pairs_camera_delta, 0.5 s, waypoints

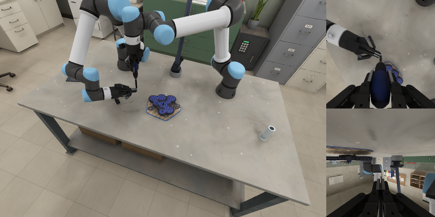R -195 -119 1029, 86 -17 48, -45 -69 57, 2. L -163 -239 906, -7 65 76, 56 -60 57, 30. Camera 796, 7 -66 -75

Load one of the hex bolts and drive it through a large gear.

R: position x=+1 y=+0 z=+0 grip=-2 | L: position x=+0 y=+0 z=+0 rotation rx=-1.0 ry=+9.5 rz=+10.8 grip=-10
